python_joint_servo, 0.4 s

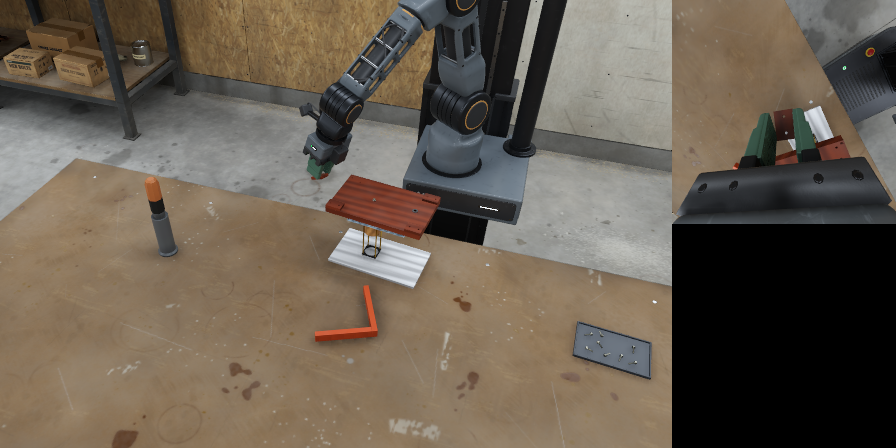R joints 36 9 120 -22 45 94, 348 -271 204, -5 -30 -95, -91 40 -8, 23. Torso joints 460. Base. Camera 1387 123 979, -72 -24 -65, -32 95 0
arm.servo_j([0.628, 0.150, 2.102, -0.386, 0.787, 1.633])
arm.gripper.move(0.023)
torso.move(0.460)
base.move(0.000, 0.000, 0.000)

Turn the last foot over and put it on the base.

arm.servo_j([0.413, 0.001, 2.273, -0.720, 0.877, 1.906])
arm.gripper.move(0.000)
